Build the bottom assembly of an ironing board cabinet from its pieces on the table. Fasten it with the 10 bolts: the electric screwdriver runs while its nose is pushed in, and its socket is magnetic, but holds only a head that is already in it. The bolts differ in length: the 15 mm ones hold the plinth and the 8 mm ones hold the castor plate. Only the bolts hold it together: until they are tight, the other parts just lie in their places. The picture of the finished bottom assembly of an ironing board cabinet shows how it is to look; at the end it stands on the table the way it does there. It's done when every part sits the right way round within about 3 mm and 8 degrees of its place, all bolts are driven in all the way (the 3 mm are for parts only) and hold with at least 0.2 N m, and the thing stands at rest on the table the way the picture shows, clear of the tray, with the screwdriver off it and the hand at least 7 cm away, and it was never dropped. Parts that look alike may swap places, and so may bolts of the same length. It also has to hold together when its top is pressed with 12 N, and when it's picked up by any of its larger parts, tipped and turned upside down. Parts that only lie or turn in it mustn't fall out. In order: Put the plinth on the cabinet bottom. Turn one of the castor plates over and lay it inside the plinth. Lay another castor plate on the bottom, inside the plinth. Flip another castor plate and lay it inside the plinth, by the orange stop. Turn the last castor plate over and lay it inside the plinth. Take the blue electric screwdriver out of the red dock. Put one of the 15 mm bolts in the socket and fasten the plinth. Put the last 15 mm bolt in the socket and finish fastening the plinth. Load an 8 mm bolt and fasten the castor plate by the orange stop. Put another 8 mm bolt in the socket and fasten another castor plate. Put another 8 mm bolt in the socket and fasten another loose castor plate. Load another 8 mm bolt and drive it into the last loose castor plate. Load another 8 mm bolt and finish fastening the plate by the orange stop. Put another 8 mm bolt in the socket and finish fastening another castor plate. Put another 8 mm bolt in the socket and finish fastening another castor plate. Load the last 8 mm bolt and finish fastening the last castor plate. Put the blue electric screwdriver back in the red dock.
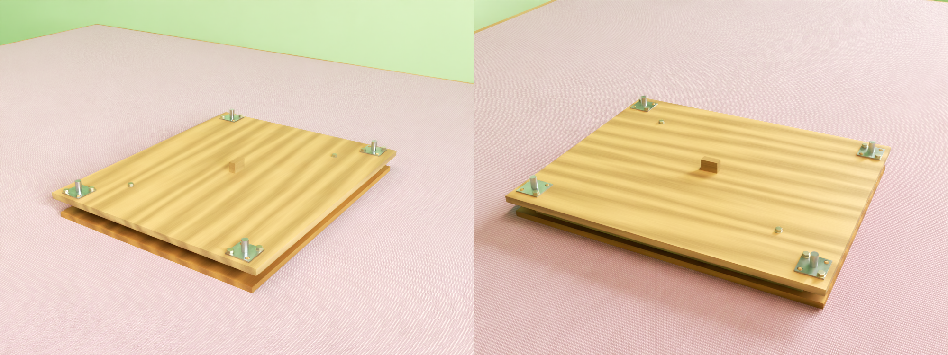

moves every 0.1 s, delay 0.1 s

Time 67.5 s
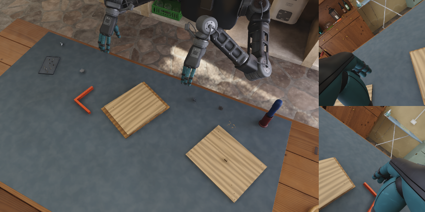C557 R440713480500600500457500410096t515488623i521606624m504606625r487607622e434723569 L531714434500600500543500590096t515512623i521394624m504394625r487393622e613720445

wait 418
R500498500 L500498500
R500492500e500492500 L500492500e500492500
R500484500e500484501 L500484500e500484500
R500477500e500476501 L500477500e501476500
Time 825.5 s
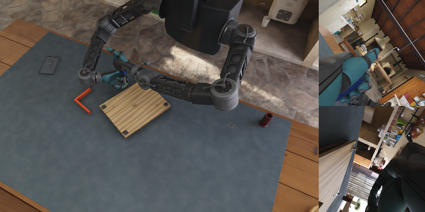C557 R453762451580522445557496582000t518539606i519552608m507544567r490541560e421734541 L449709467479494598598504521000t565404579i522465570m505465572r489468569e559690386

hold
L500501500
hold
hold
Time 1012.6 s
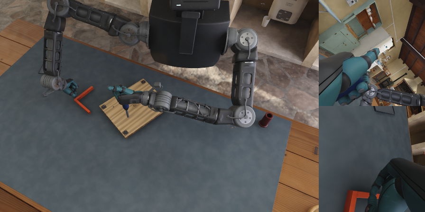C557 R383782449550585487476528593000t518539605i520552607m507543567r490541560e390668490 L449708413433495574574504567000t565404579i522467567m505466570r489469567e587734388

R539494469502509484500
R539493470502509484500
R539492470502509484500
R539493469503509484500
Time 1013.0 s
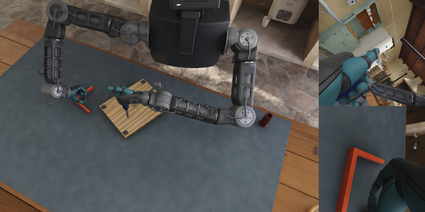C557 R400778436566573482495528596000t518539605i520552607m507543567r490541560e387675486 L449708413433495574574504567000t565404579i522467567m505466570r489469567e587733388

R539493469503508484500
R539493469503507484500
R539492470504507484500
R540490470504507484500t499502500
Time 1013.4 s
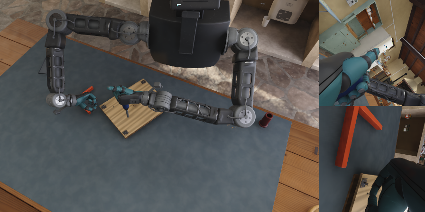C557 R417775423578557476512523597000t518539605i520551607m507543567r490541560e385683480 L449708413433495574574504567000t565404579i522467567m505466570r489469567e587733388

R541490470504507484500
R542491470504506484500i500498499
R542491470505506484500
R540490469505506484500
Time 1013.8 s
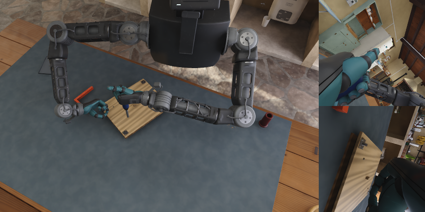C557 R434770410587540472525513596000t517539606i520552607m507543567r490541560e385693472 L449708413433495574574504567000t565404579i522467567m505466570r489469567e587733388

R536490472504505486500
R533491478504504488500t501502499i501497498
R527491487503503491500
R521491495502502494500
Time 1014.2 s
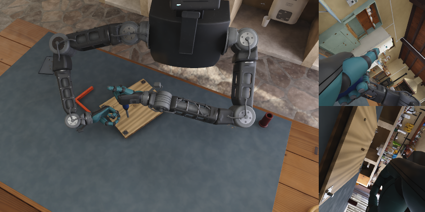C557 R450765399592524468533500594000t517539606i519552607m507543567r490541560e386703464 L449708413433495574574504567000t565404579i522467567m505466570r489469567e587733388

R515492501i500497499
R511493503
R506495503500501500500
hold
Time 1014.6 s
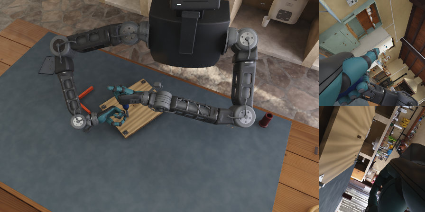C557 R457762398592520467535497594000t517539606i519551608m507543567r490541560e386703463 L449708413433495574574504567000t565404579i522467567m505466570r489469567e587733388

hold
hold
hold
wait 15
Ri500498498
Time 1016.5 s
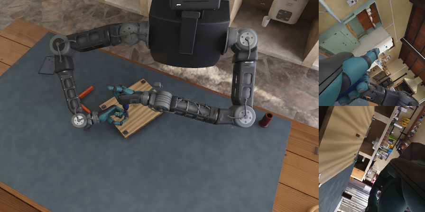C557 R458761398592520466535496594000t517539606i519551608m507543567r490541560e386703464 L449708413433495574574504567000t565404579i522467567m505466570r489469567e587733388

hold
hold
hold
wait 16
L501499502499504500500e502487492
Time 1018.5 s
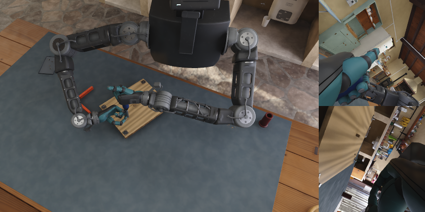C557 R458761398592520466535496594000t517539606i519551607m507543567r490541560e386703464 L449708413433495574574504567000t565404579i522467567m505466570r489469567e587733388

L502499501499506500500
L502499498500506499500
L502499498500506499500e497510506
L503498502500510500500e492524515
